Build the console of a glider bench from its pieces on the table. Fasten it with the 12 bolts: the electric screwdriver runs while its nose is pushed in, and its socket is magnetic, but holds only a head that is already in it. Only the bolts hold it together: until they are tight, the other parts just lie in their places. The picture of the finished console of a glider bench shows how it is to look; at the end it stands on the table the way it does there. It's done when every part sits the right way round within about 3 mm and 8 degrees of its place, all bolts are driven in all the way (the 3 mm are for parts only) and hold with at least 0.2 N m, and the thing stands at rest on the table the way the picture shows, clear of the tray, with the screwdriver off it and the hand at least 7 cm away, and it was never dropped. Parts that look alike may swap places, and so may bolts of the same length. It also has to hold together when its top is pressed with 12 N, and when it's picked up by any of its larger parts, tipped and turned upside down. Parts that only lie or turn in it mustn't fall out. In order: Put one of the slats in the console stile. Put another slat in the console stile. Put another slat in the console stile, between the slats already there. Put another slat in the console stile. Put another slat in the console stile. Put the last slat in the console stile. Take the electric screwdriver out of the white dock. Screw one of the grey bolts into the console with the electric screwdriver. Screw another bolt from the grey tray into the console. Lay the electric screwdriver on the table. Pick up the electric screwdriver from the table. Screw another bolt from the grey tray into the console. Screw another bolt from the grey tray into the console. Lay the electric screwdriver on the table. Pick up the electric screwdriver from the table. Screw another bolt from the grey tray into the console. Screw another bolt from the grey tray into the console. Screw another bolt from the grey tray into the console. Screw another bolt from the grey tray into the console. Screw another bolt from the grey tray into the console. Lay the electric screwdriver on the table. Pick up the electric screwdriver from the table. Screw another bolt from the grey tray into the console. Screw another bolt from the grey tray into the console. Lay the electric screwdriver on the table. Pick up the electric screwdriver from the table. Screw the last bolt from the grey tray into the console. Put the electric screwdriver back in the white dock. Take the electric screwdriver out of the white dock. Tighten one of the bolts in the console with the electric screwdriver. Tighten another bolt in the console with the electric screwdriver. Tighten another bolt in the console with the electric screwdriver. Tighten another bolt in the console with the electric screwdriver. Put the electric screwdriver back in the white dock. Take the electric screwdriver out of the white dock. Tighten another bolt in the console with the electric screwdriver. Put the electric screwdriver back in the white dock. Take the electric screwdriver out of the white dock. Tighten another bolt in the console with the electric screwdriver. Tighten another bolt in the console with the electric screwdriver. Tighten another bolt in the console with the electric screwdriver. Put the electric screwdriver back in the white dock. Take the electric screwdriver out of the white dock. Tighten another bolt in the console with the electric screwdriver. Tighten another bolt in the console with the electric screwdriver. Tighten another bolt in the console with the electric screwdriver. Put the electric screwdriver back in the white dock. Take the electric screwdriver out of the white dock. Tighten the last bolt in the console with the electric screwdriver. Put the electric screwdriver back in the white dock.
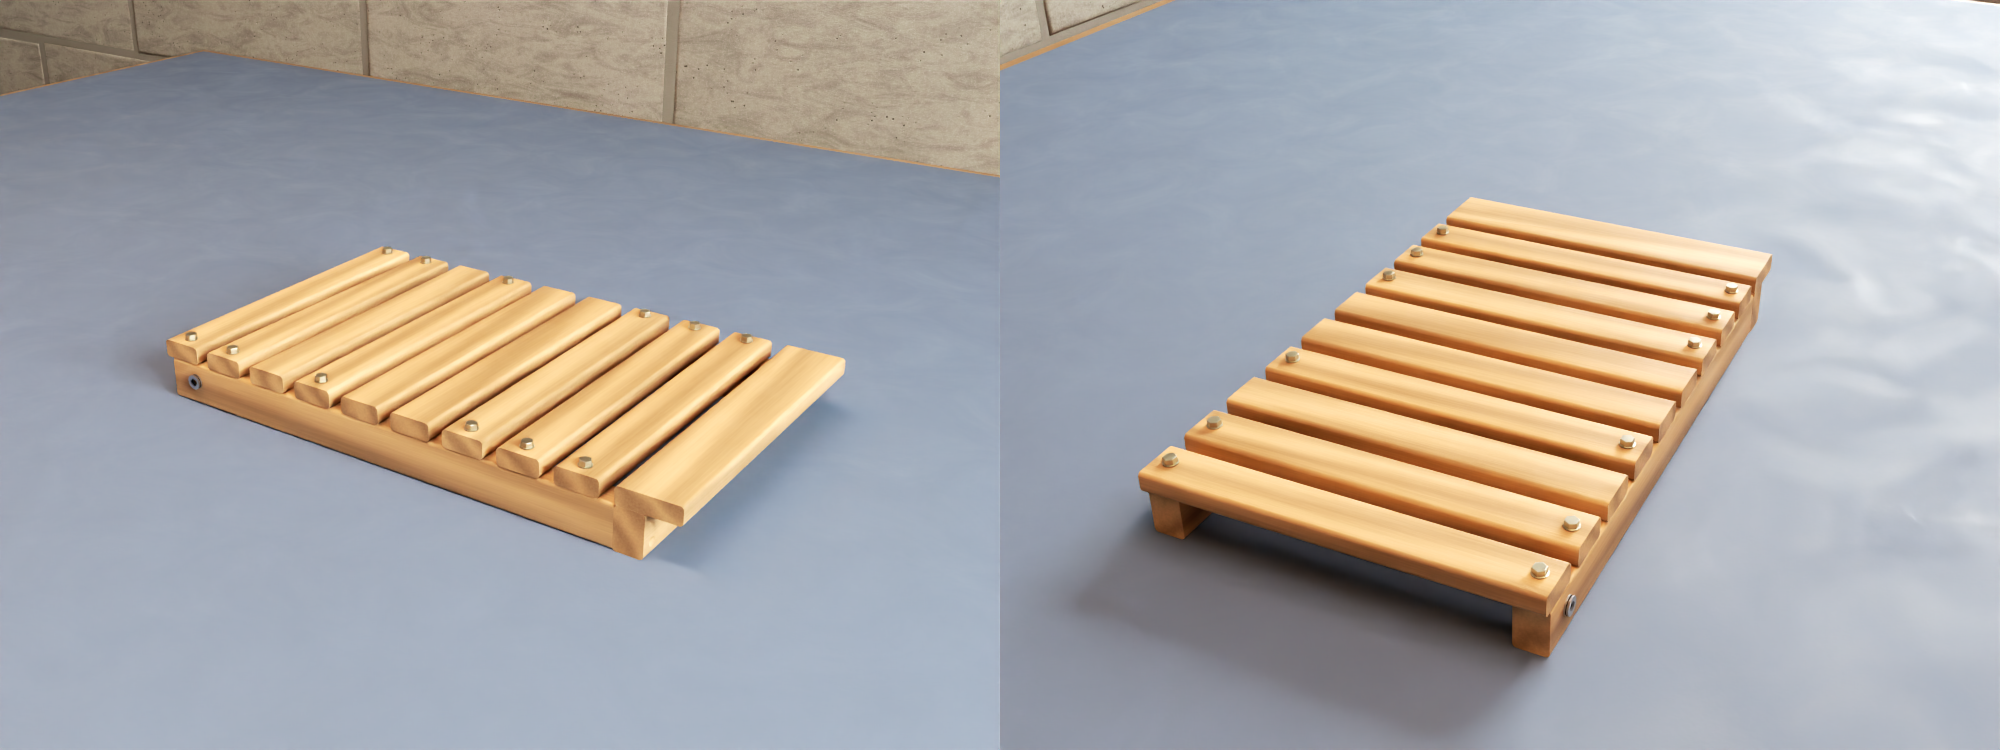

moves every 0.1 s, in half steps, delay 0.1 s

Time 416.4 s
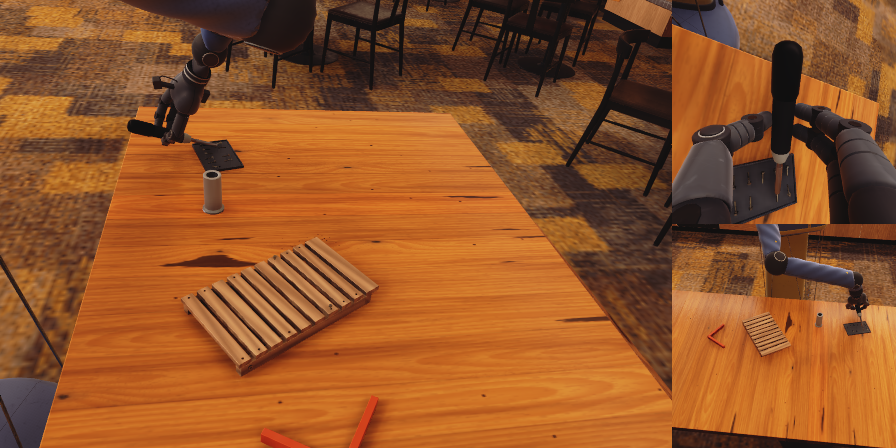C536 R412659556453587516470468590023t500475676i515521677m485520678e483549445

R514498507
R512498508
R509498507
R506502504
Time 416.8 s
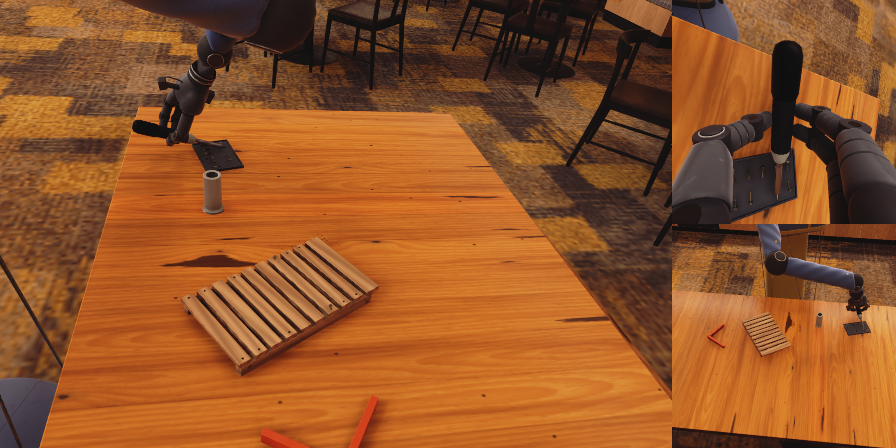C536 R415660558453587516471468590023t500475676i515521677m485520678e483549445

hold
R500500500
hold
R498496501
